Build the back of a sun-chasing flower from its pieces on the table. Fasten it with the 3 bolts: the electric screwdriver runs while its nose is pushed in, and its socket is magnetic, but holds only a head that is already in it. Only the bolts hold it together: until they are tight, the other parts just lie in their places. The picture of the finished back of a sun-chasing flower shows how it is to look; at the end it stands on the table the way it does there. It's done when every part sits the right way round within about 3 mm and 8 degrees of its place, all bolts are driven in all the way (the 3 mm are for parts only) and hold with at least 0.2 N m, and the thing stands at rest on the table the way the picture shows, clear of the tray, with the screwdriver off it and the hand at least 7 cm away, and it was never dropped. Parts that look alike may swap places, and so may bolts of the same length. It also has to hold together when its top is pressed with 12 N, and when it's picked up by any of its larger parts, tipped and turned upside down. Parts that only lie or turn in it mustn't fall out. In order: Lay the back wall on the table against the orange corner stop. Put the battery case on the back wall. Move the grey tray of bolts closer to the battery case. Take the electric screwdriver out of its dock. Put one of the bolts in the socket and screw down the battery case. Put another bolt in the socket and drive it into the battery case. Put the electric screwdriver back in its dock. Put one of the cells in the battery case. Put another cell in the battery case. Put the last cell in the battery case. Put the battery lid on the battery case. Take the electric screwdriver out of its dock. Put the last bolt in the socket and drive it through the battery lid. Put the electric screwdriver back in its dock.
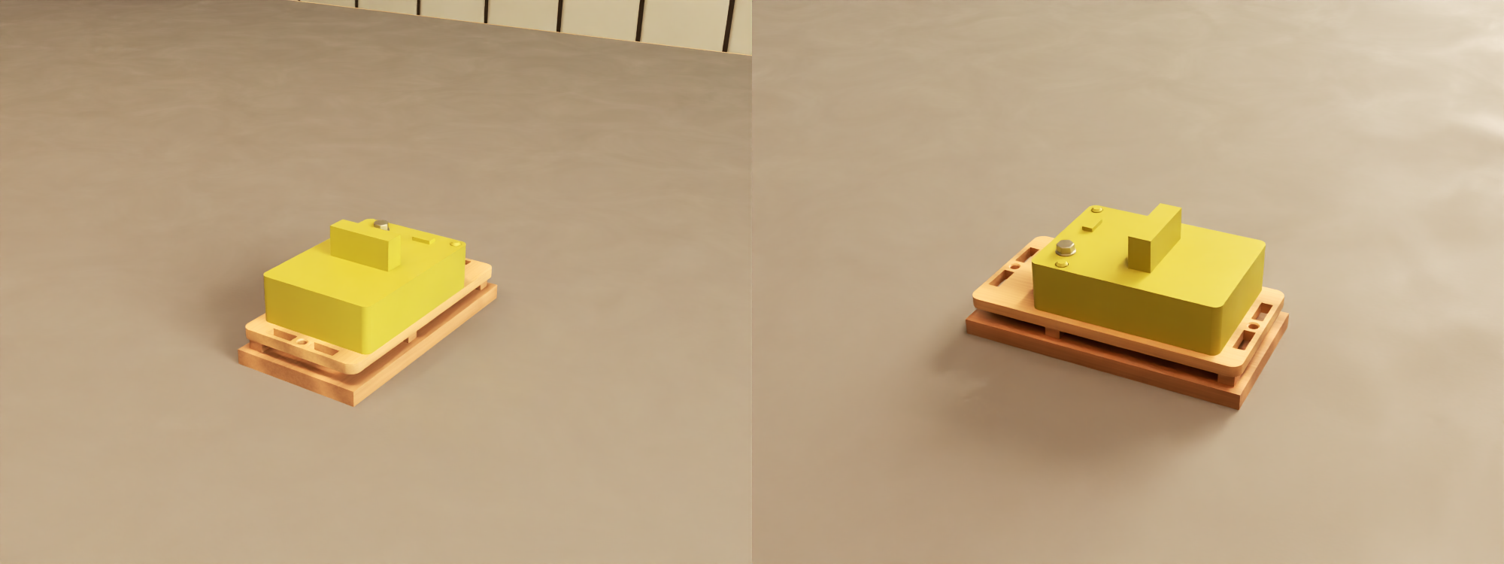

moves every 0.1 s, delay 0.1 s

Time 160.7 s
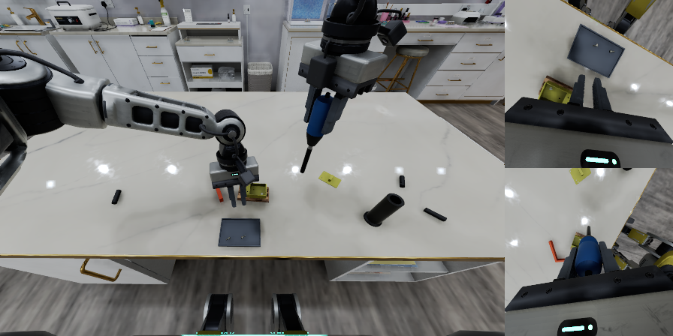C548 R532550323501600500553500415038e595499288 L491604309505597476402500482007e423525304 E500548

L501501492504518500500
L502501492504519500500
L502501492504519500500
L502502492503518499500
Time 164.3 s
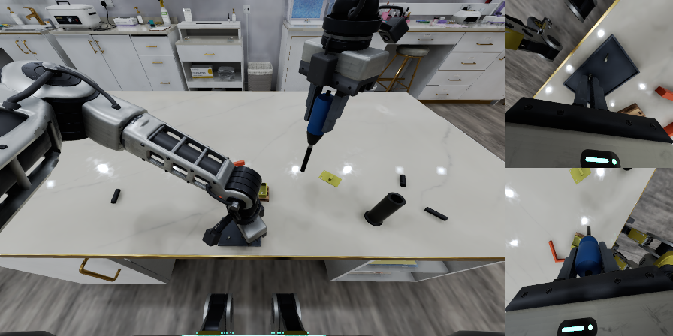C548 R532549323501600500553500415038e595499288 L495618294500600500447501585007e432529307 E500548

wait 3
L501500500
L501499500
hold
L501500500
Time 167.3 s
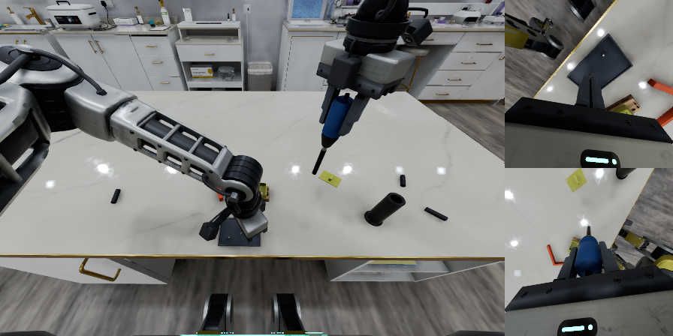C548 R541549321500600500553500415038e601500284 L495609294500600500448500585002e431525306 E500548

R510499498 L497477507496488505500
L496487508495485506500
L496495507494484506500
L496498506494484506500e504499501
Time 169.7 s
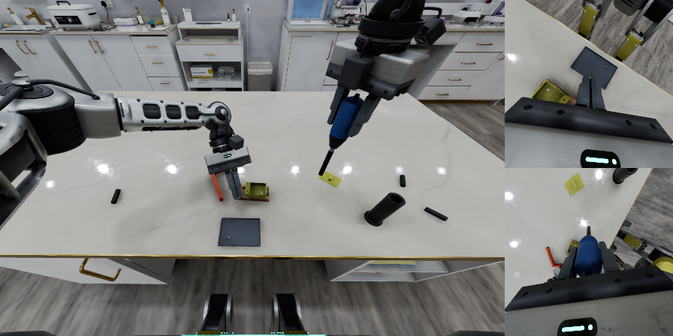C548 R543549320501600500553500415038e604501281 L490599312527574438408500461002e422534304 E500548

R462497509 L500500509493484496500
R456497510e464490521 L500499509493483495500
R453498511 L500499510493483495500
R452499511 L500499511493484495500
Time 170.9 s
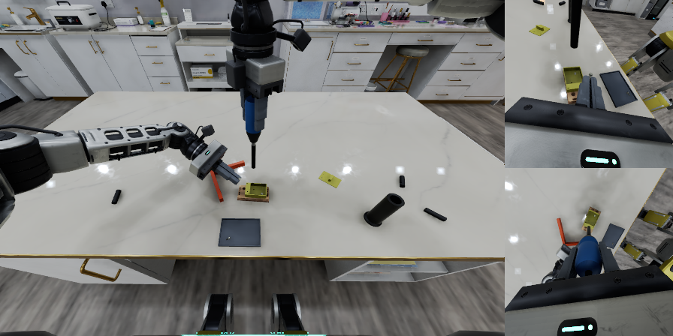C548 R500554330500600500553500415038e566499300 L490599326582544463459500409002e405547294 E500548

L504498511497484491500
L506498510497485490500
L514498507498489489500
L522498501498493488500
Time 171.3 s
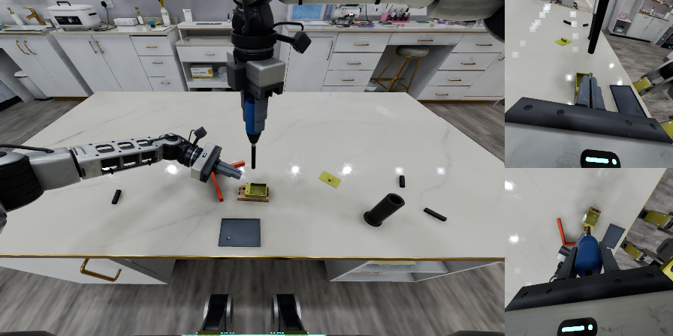C548 R500554330500600500553500415038e566499300 L492598331593530481480500402002e400552289 E500548

L523498498498497490500
L517498498499499494500
L510498498500500497500
hold
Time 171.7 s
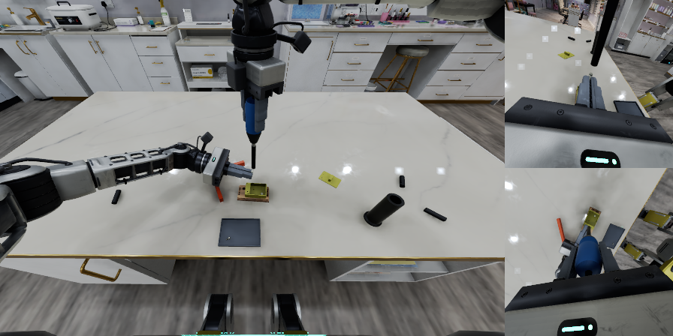C548 R500554330500600500553500415038e566499300 L500597330597518484484500401002e403559288 E500548

hold
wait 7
R500501500
R500505500
R500507500
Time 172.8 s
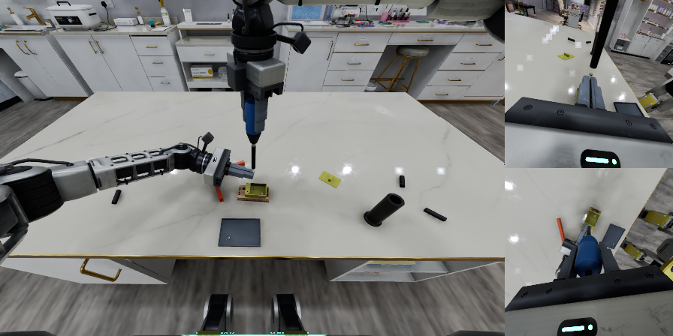C548 R500554330500600500553500415038e566499300 L501597330597518484484500401002e404560288 E500548

R500507500
R500505499
R500504499
R500502500
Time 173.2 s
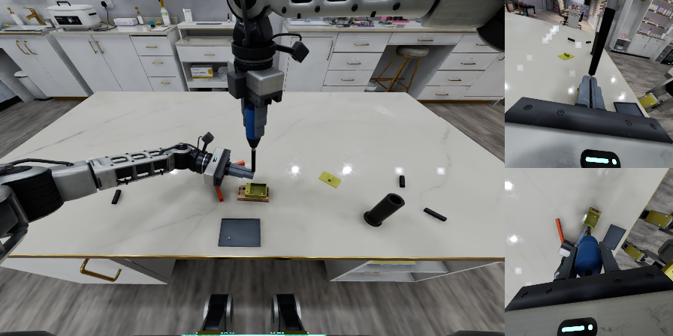C548 R500557330500600500553500415038e566500301 L501597330597518484484500401002e404560288 E500548

hold
hold
hold
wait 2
R500499500500495500500
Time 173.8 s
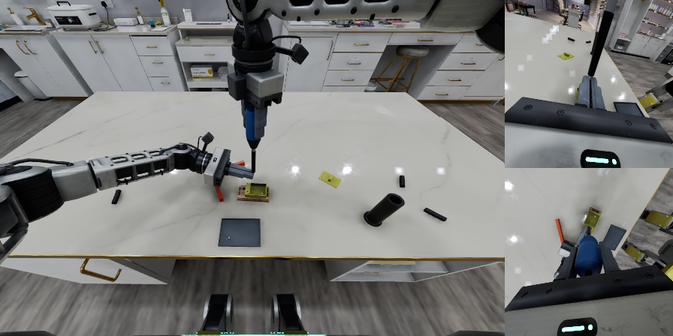C548 R500558330500600500553500415038e566501301 L501597330597518484484500401002e404560288 E500548

R500499500500485500500
R500499500500478500500
R500499500500476500500
R500499499500475500500
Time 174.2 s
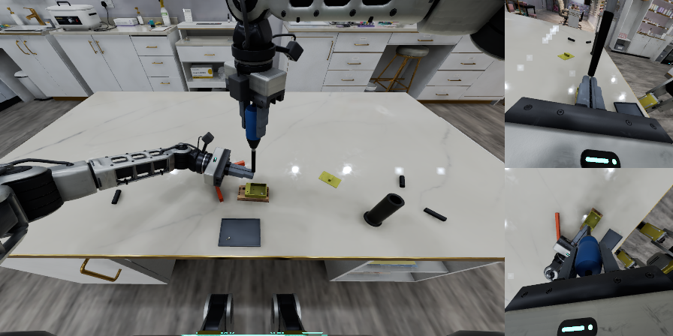C548 R500558330500600500571500430038e566502301 L501597330597518484484500401002e404560288 E500548

R500500499500475500500e501502500
R500500499500476500500 Le500497502
R500499500500476500500
R500499500500475500500
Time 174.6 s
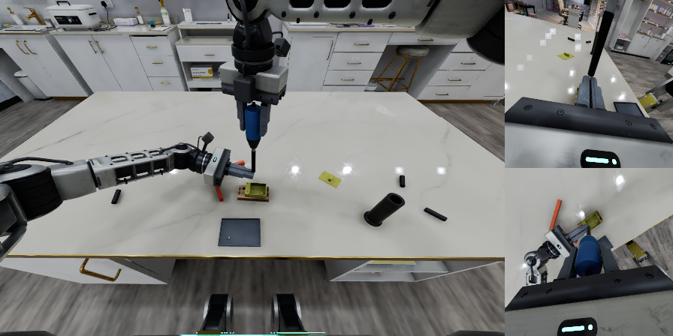C548 R500558330500600500592500460038e567503302 L501597330597518484484500401002e404559289 E500548

R500500500500475500500
R500500500500476500500
R500499500500476500500
R500499499500476500500
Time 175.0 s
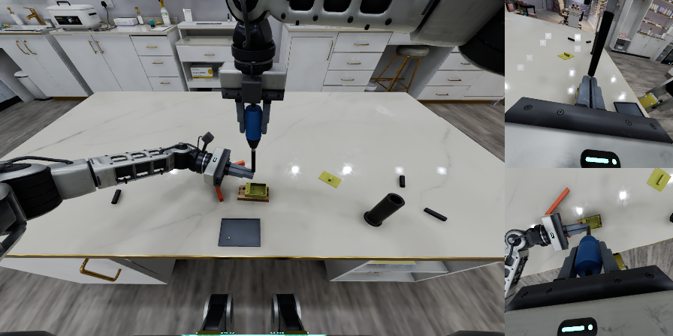C548 R500558330500600500600500496038e567505302 L501597330597518484484500401002e404559289 E500548

R500499499500475500500
R500499500500475501500
R500499500499476501500
R499499500499484500500
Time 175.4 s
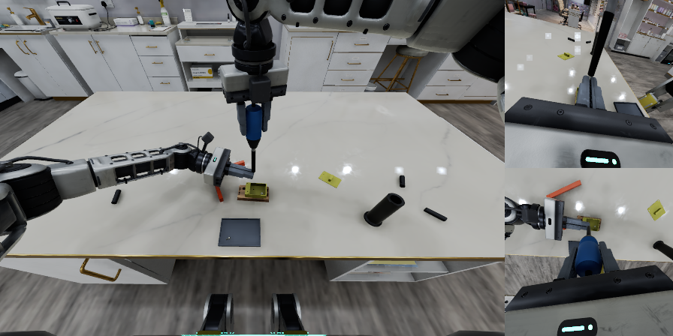C548 R500558330500600501595500532038e567507303 L501597330597518484484500401002e404559289 E500548

R499499500500496500500
R500499500500506501500e501496498
R500499500500509501500
R500499500500508500500
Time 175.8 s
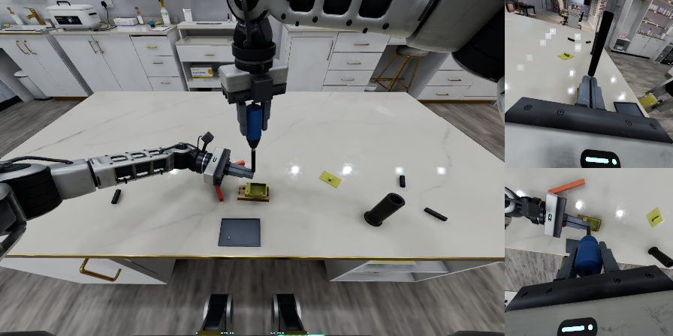C548 R500557330500600500593500536038e567507303 L501597330597518484484500401002e404558289 E500548

hold
hold
hold
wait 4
R499499500500506501500
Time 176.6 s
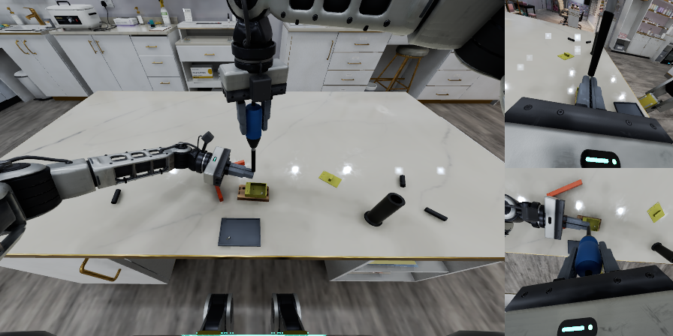C548 R500557330500600500595500531038e567506303 L501596330597518484484500401002e404558289 E500548

R499499500500516501500
R499499500500523501500
R500499499500525500500
R500499499500524500500
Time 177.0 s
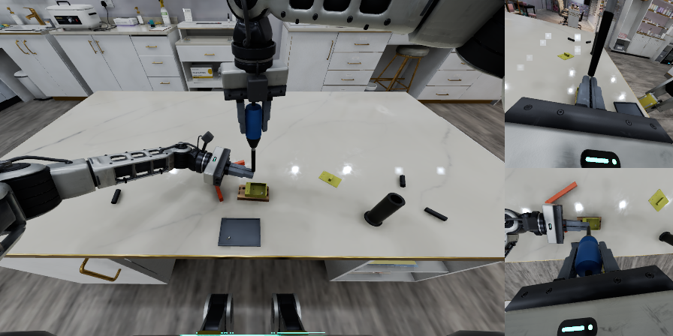C548 R500557330500600500599500511038e567505303 L501596330597518484484500401002e404558289 E500548

R500499499500524501500
R500499500500525501500
R500499500500525500500
R499499500500524500500
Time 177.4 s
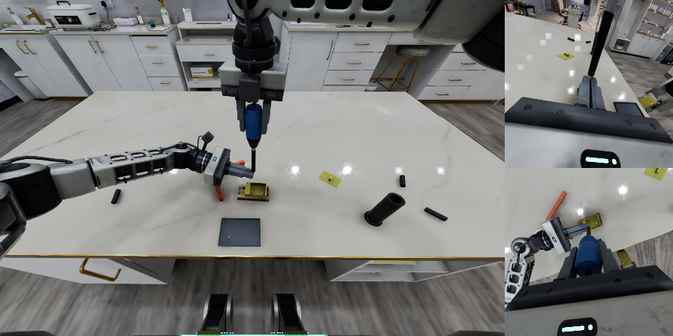C548 R500557330500600500597500475038e567504302 L501596330597518484484500401002e404558289 E500548

R499499500500524500500e499493498
R500499500500524501500
R500499500500524501500
R500500500500525500500
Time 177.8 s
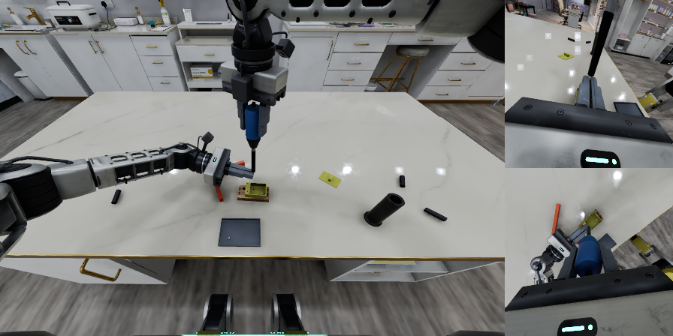C548 R500558330500600500582500442038e567502301 L501597330597518484484500401002e404559289 E500548

R500499500500525500500
R500499500500524500500
R500499500500524500500
R500499499500516500500
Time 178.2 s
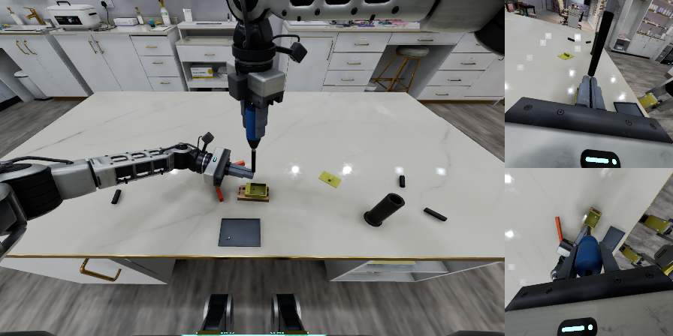C548 R500558330500600500555500417038e566501301 L501597330597518484484500401002e404559289 E500548

R500499499500502500500
R500499499500493500500
R500499500500491500500e499499499
R500499500499493500500
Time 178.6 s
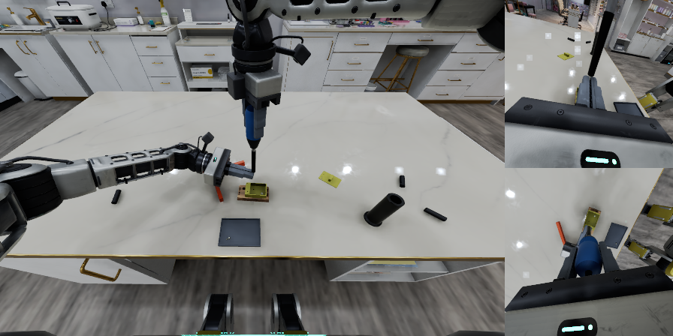C548 R500558330500600501548500412038e566501301 L501597330597518484484500401002e404559289 E500548

hold
R500499499500499500500
hold
hold
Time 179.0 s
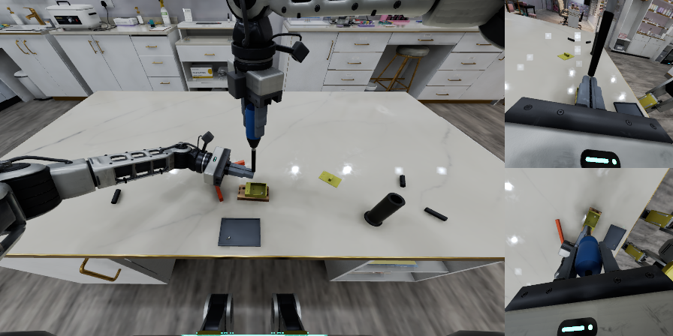C548 R500557330500600500553500415038e566500300 L501596330597518484484500401002e404558289 E500548

hold
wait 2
R500497500
R500493500
R500490499
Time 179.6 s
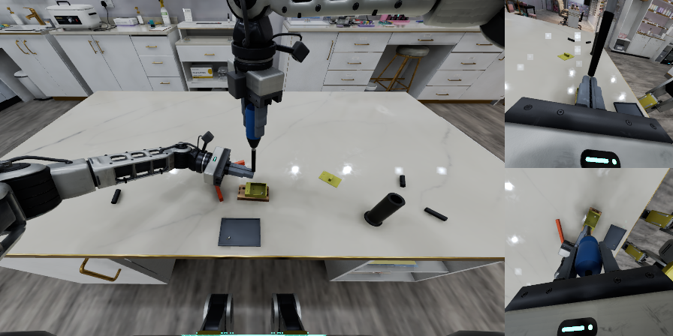C548 R500557330500600500553500415038e566500300 L501596330597518484484500401002e404558289 E500548

R500489499
R500491500
hold
hold
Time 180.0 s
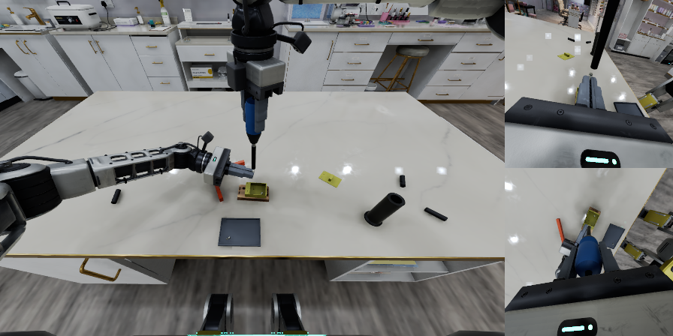C548 R500554330500600500553500415038e566499300 L501596330597518484484500401002e404558289 E500548

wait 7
R500502500
R500505500
R500507500
R500506500
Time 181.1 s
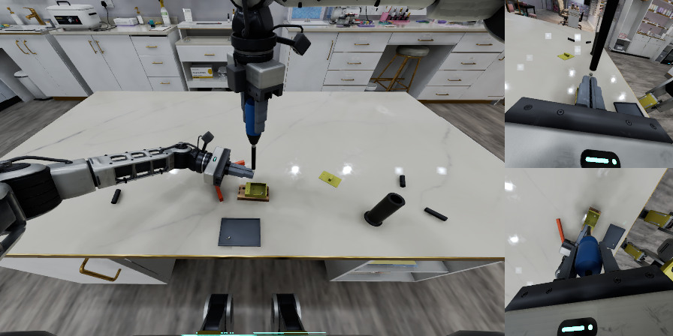C548 R500555330500600500553500415038e566499300 L501596330597518484484500401002e404558289 E500548

R500504500
R500503500
hold
R500500500
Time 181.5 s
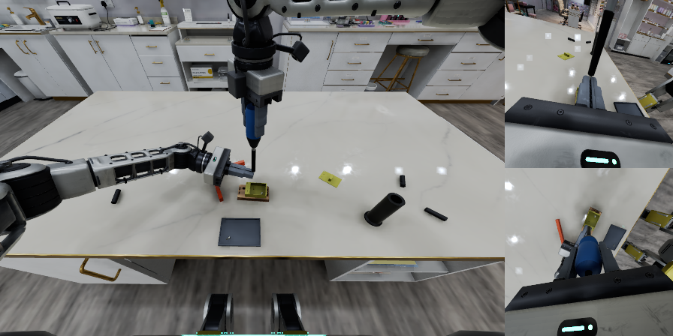C548 R500557330500600500553500415038e566500301 L501596330597518484484500401002e404558289 E500548

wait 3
R500500500500499500500
R500500500500491500500
R499500499500481500500
R499500499500476500500
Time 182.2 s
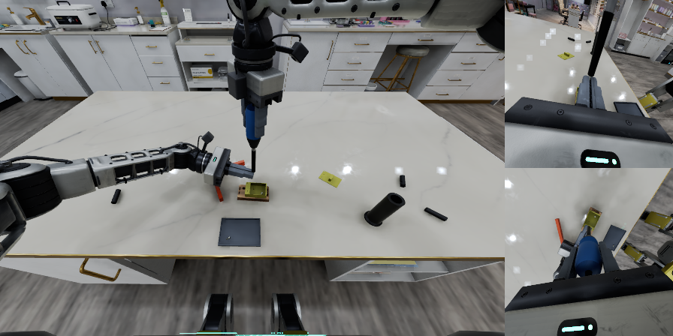C548 R500558330500600500557500418038e566501301 L501597330597518484484500401002e404558289 E500548

R500500499500475500500
R501500499500475500500
R501500499500476500500e503502501
R501500500500476500500
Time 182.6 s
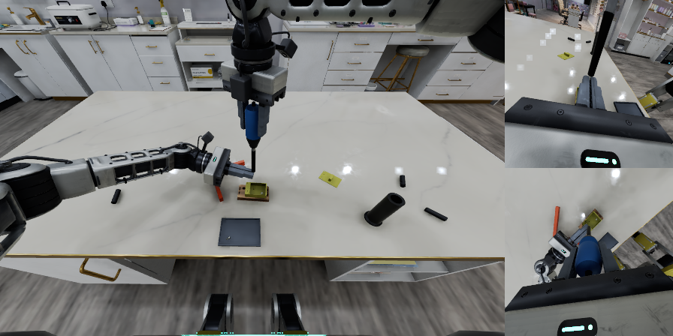C548 R500558330500600501583500444038e567503301 L501597330597518484484500401002e404558289 E500548

R500500501500475500500
R499500501499475500500
R499499500500476500500
R499499499500476500500
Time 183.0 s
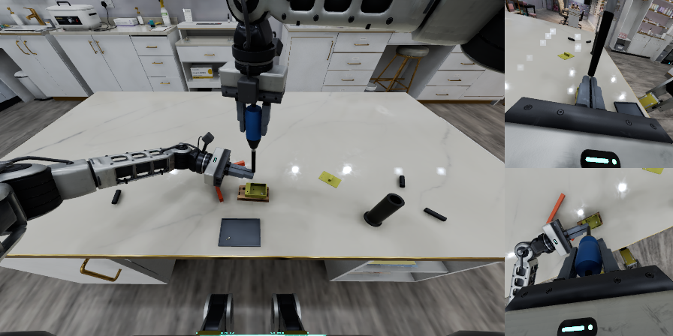C548 R500558330500600500597500477038e567505302 L501597330597518484484500401002e404559289 E500548

R500500498500476500500
R500500499500475501500
R501500499500475501500e502502500
R500500500499476500500
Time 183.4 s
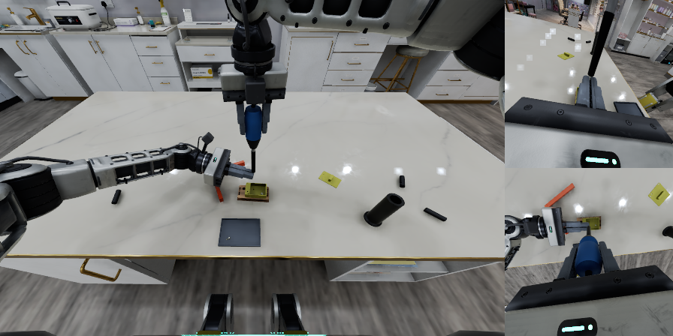C548 R500558330500600501599499514038e567507303 L501597330597518484484500401002e404559289 E500548

R499500500499477500500
R499499500500488500500
R500500500500501501500
R500500500500508501500
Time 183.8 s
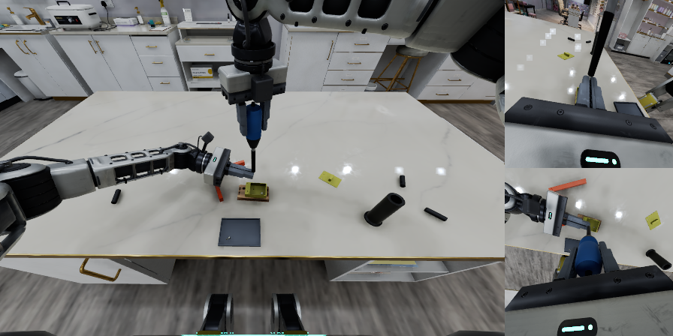C548 R500558330501600500591499542038e567507303 L501597330597518484484500401002e404558289 E500548

R500500500500510500500
R500499500500507500500
hold
hold
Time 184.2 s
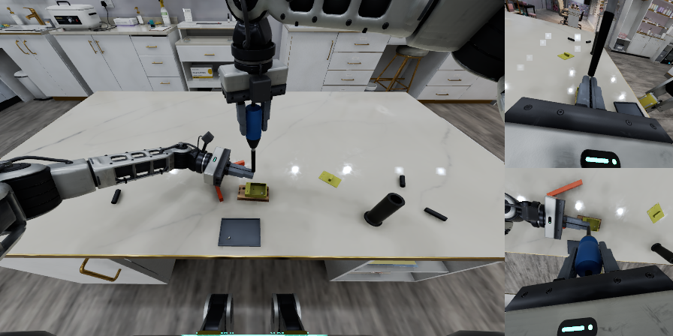C548 R500558330501600500595499531038e567507303 L501597330597518484484500401002e404558289 E500548

hold
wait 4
R499500500500507500500
R499500500500517500500
R499500500500523500500
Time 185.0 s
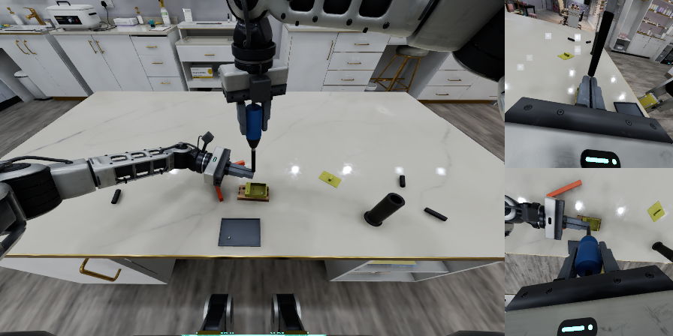C548 R500558330501600500596499527038e567507303 L501597330597518484484500401002e404558289 E500548

R500500499500525501500
R500500500500525501500e501494498
R500500500500524500500
R500500500500524500500
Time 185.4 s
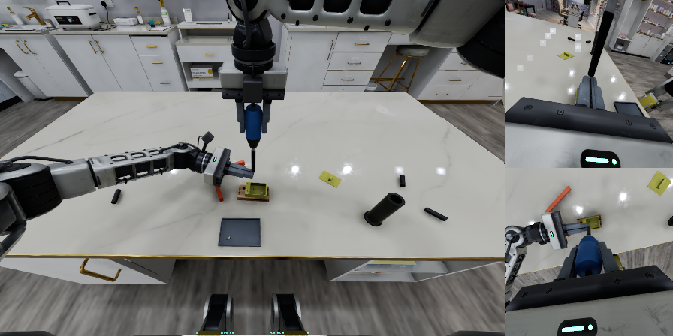C548 R500558330500600500600500492038e567505302 L501597330597518484484500401002e404559289 E500548

R500500500500524500500
R500500500500525500500
R500500500500525500500
R500499500500524500500
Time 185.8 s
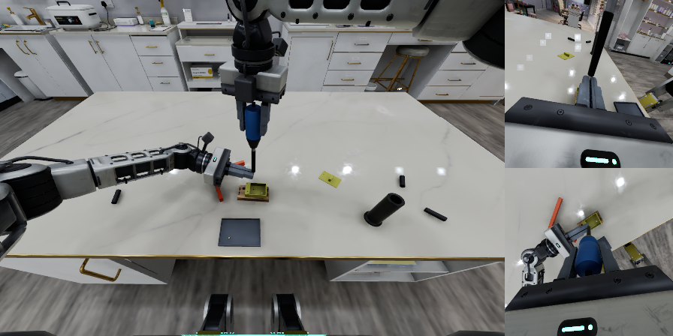C548 R500558330500600500590500457038e566503302 L501597330597518484484500401002e404559289 E500548

R500499500500524500500
R500499499500524500500
R499500499501524500500e499493497
R500500499500525500500
